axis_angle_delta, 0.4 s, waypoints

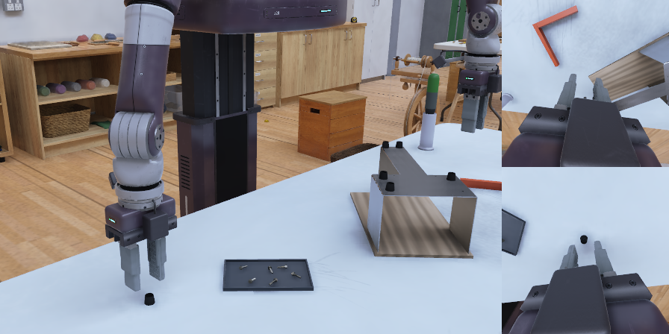R 316 -569 807, 0 -1 -100, 1 -100 1, 34. L 480 190 943, 1 0 -100, 1 -100 0, 34. Base. Camera 944 -971 1231, -67 67 -32, 71 71 1

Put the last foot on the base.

right position: 0.6 0.0 -3.1; rotation: 0.19 -0.97 0.15 0.2
left position: 0.0 0.0 0.0; rotation: -0.92 0.40 0.02 0.1
base: 0.0 0.0 0.0
